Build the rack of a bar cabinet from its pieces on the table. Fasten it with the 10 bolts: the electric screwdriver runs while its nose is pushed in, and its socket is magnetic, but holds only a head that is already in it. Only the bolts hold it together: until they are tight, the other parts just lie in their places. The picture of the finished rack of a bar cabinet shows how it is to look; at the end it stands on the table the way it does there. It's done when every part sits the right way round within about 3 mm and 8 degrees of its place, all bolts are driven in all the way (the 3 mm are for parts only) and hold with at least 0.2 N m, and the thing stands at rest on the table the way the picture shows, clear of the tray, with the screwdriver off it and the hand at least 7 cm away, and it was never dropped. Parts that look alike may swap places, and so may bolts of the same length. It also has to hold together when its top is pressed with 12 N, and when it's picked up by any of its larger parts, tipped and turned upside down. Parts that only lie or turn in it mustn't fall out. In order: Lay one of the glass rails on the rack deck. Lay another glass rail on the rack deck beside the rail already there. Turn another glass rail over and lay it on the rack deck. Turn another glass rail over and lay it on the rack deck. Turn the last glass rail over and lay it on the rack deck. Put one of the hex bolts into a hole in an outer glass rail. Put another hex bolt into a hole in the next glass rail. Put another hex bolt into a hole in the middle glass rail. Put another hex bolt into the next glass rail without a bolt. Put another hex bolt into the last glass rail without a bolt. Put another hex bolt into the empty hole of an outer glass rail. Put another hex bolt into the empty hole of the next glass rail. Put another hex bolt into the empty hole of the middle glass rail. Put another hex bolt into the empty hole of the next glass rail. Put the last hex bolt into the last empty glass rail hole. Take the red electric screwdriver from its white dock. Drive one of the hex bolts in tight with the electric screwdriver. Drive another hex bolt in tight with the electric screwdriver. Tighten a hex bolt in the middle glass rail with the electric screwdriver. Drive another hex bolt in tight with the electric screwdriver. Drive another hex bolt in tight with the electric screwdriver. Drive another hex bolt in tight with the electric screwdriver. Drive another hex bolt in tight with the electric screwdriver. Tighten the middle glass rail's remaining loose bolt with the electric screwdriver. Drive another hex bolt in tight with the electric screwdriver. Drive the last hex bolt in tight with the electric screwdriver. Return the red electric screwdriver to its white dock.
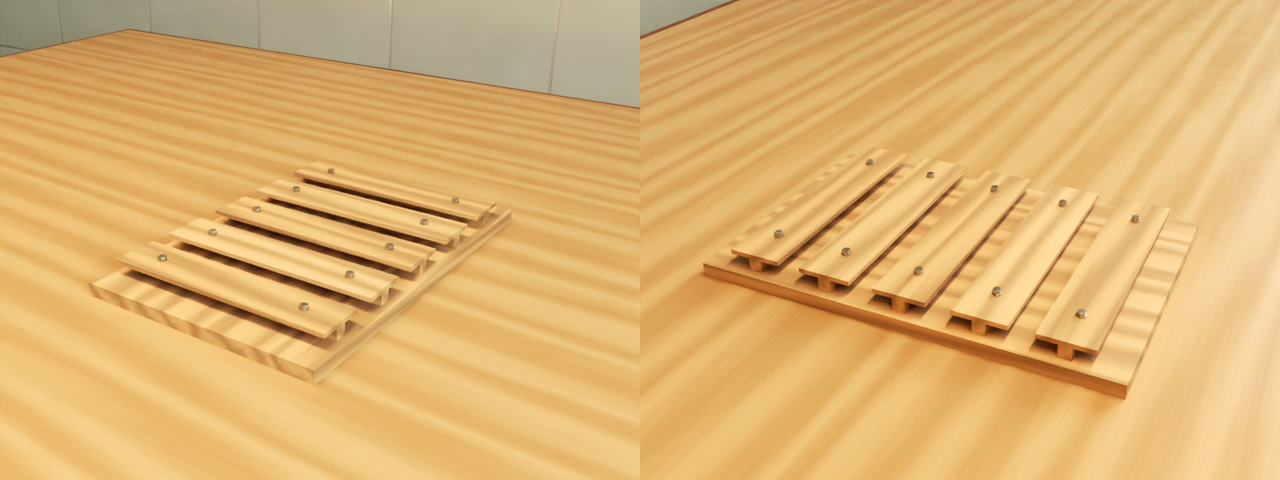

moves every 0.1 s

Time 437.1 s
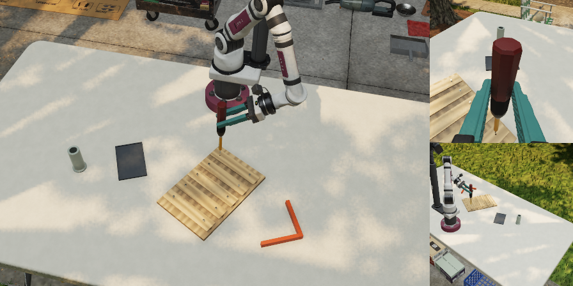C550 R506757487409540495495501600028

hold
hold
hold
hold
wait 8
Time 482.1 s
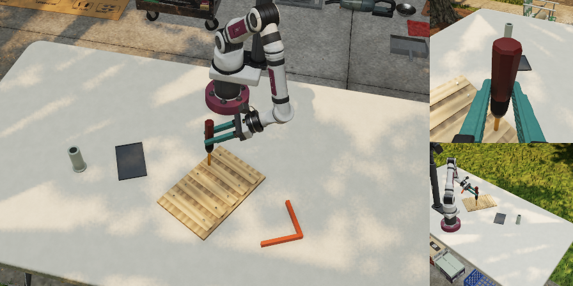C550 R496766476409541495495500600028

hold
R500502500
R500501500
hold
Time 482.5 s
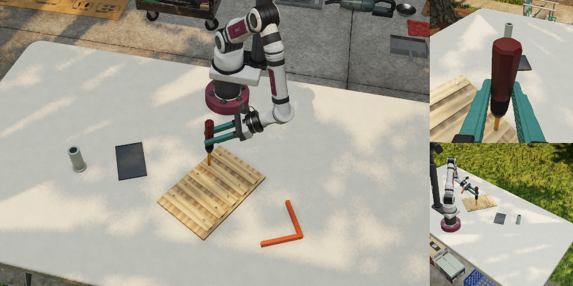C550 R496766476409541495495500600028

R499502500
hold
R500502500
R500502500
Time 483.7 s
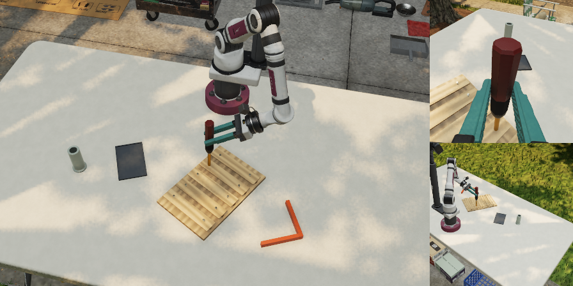C550 R496767476409541495495500600028

hold
hold
hold
R499501500
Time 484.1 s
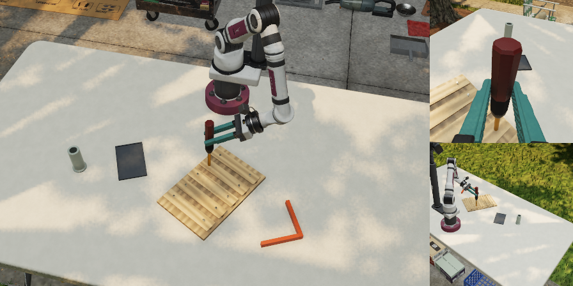C550 R496767476409541495495500600028

R499499499
R499498498502500500500
R500499492506500500500
R501500487510500500500
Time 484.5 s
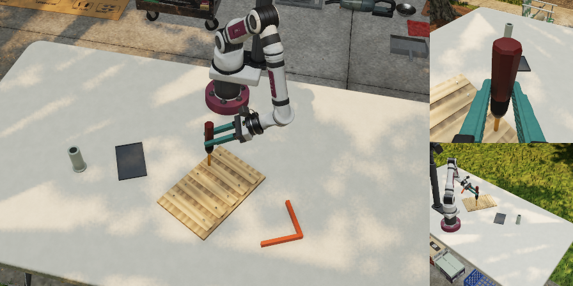C550 R496766474409541499496494600028

R501502482514499501500
R501503479516499501500
R502504479517499501500
R502505480516499501500
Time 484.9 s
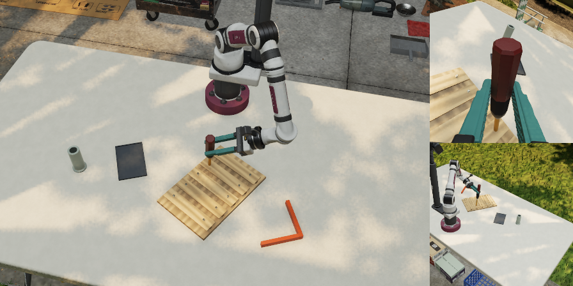C550 R497767466408539509497470595028

R501505483513499500500
R500503487509498500500
R500498492504498500500
R500494495501499500500
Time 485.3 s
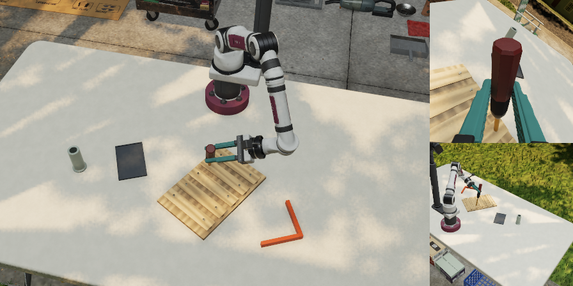C550 R497768461408538512495459591028

hold
R500498499
hold
hold
hold
hold
R500499500
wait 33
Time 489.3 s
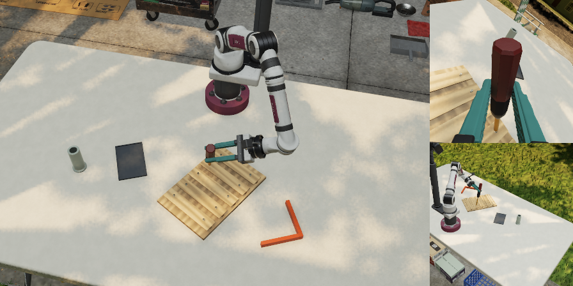C550 R497767461408538512495459591028

R499496500499500500500
R496489501497500500500
R492483503492500500500
R489481505486501500500
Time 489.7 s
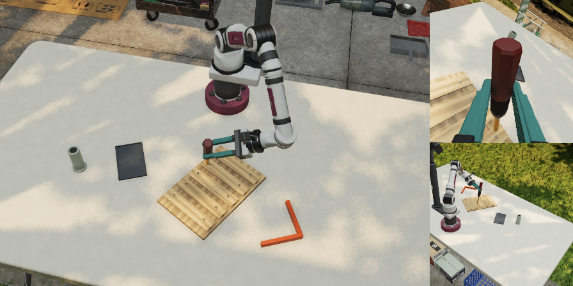C550 R495762462408539508494467594028

R486483507482501500500
R485486509482500499500
R486490509483500499500
R489495508486501499500
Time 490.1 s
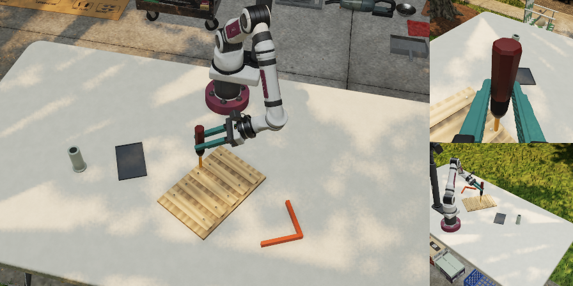C550 R489757465409541498494493600028

R493497505490501500500
R496499503494500500500
R498501501
hold
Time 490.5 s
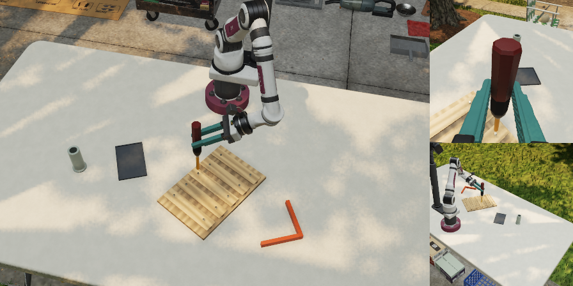C550 R487757466409541495495500600028

R500500500
hold
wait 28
R500501500
R500505500
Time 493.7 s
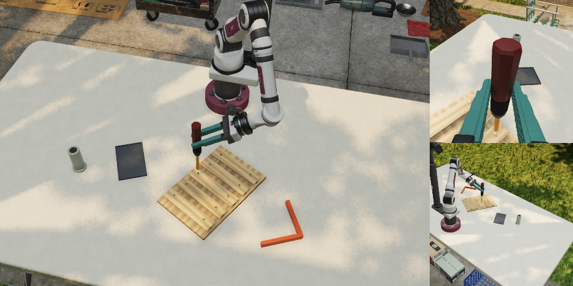C550 R487758466409541495495500600028

R500509499
R500510499
R500508500
R500506500
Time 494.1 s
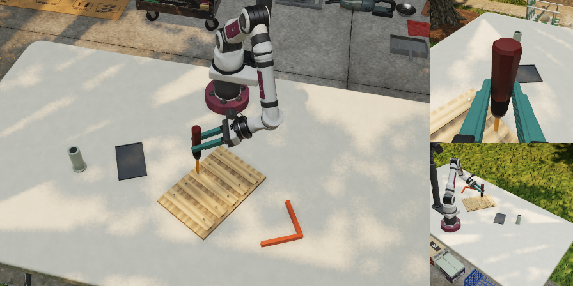C550 R487762466409541495495500600028

R500505500
R501503500
R501502500
R501502500
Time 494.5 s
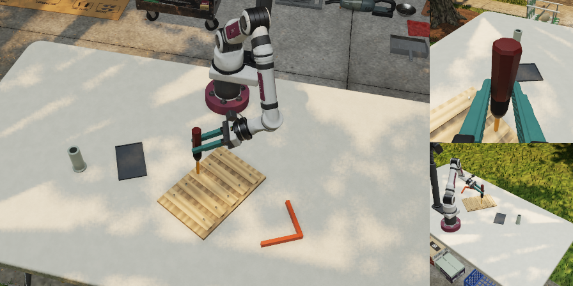C550 R487763466409541495495500600028

R500503500
R500503500
R500504500
R499504500
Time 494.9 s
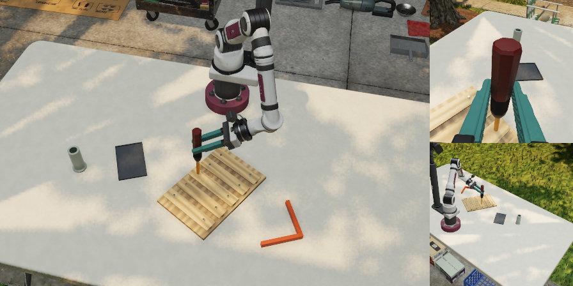C550 R487764466409541495495500600028

hold
R499501500
R500500500
R500499501
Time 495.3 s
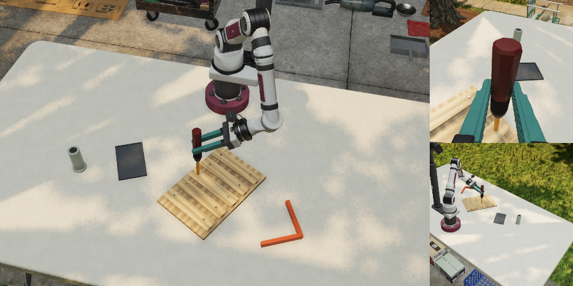C550 R487764466409541495494500600028

R500498501
hold
hold
hold
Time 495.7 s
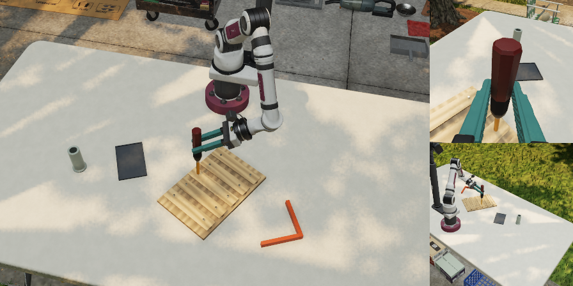C550 R487764466409541495495500600028

hold
hold
hold
hold
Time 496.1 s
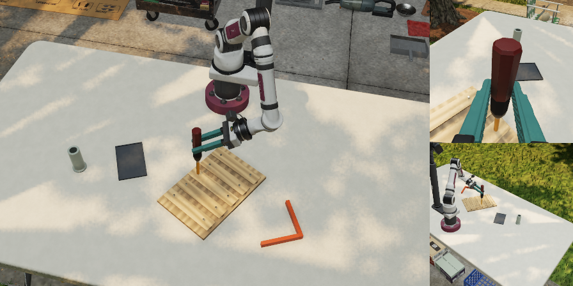C550 R487764466409541495495500600028

hold
hold
hold
hold
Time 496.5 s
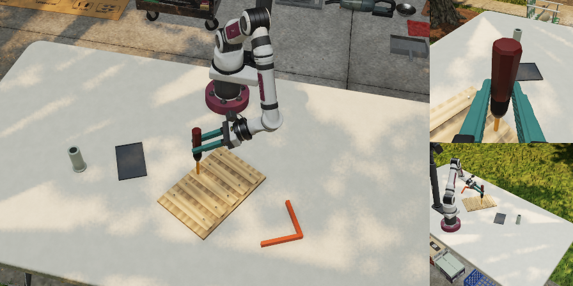C550 R487764466409541495495500600028

R500501499
R500502499
R500503499
R500503499
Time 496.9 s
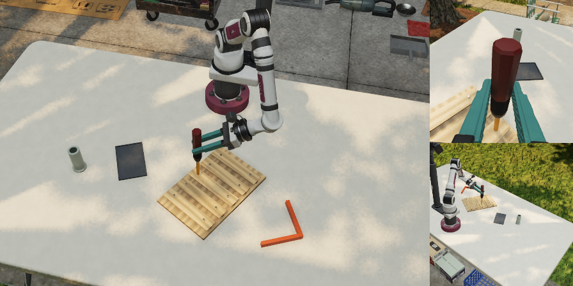C550 R487764466409541495495500600028

hold
R499502500
hold
R500502500
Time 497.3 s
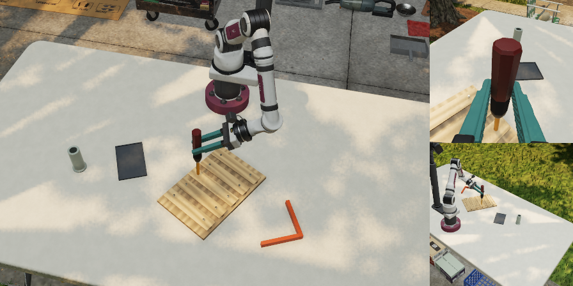C550 R487765466409541495495500600028

hold
hold
R499502500
hold
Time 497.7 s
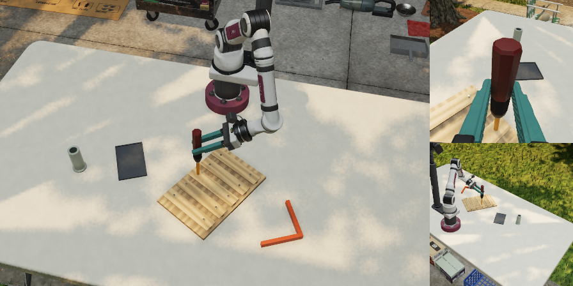C550 R487765466409541495495500600028

hold
R500502500
hold
hold
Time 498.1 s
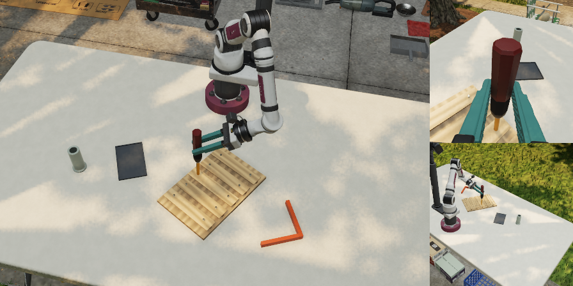C550 R487765466409541495494500600028

R499502500
hold
hold
R500502500
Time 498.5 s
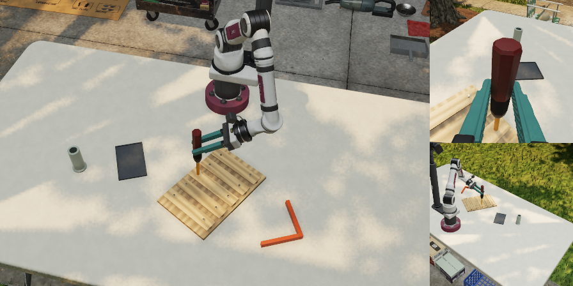C550 R487765466409541495494500600028

hold
hold
R499502500
hold
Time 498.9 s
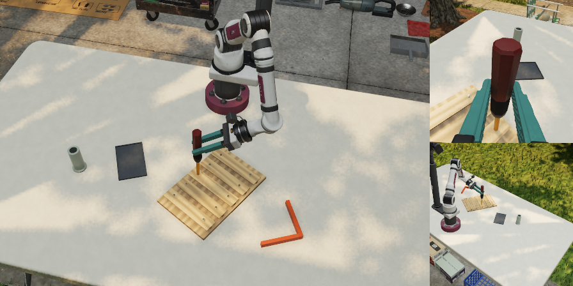C550 R487765466409541495494500600028

hold
R500502500
hold
hold
